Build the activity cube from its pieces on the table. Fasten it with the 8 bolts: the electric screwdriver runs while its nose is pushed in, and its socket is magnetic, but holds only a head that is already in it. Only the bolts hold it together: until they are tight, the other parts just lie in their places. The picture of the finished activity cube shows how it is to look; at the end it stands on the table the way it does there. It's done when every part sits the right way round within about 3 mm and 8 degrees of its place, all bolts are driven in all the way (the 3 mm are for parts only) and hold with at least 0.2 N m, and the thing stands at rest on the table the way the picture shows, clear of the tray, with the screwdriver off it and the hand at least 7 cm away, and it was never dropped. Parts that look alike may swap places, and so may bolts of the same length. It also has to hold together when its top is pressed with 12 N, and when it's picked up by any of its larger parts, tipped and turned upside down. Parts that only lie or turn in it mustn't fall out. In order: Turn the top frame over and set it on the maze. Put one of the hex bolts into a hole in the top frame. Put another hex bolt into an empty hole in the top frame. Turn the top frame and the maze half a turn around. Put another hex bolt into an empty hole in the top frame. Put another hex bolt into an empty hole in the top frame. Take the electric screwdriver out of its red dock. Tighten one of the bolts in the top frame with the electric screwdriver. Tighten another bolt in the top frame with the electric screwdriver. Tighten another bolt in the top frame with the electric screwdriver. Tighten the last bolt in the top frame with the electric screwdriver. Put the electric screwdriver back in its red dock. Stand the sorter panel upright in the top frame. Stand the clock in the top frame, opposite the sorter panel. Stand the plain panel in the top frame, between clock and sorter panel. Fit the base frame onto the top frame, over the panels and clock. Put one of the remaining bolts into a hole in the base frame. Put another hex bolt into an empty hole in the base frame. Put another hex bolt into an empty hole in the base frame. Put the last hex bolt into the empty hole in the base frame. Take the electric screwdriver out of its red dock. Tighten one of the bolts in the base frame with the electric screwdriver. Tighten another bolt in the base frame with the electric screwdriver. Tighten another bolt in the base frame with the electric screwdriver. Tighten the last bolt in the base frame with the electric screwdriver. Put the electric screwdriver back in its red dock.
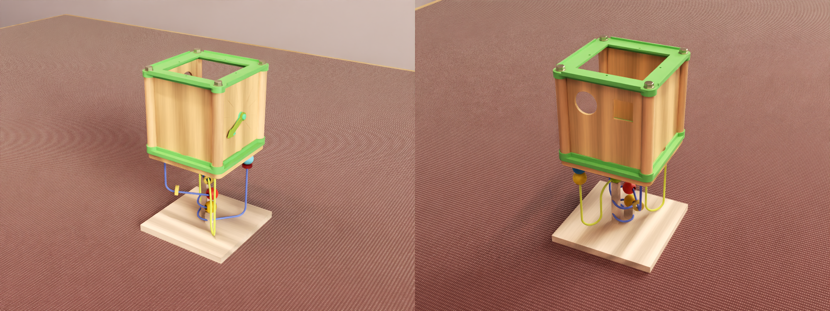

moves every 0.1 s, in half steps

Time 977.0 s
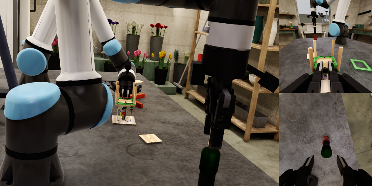C515 R541555389500600500494500400059 L496587557502515401400499498012

hold
hold
hold
hold
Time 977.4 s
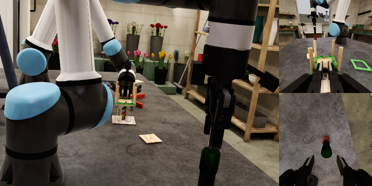C515 R541555389500600500494500400059 L496587557502515401400499498012

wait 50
L499500503
L500496504
L499488512
L499482523
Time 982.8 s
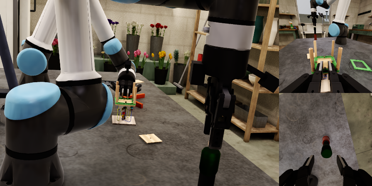C515 R541555389500600500494500400059 L496586558502515401400499497012

L498476535503498501508
L499472544504498500500
L498482538507496501535
L498500522510492501500
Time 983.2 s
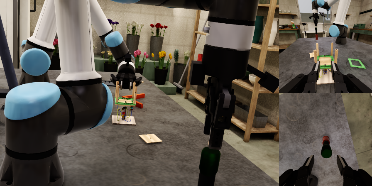C515 R541555389500600500494500400059 L495581566505518402400499495044

L496520500513492502540
L497532481512490501529
L497532474509492500500
L498522479
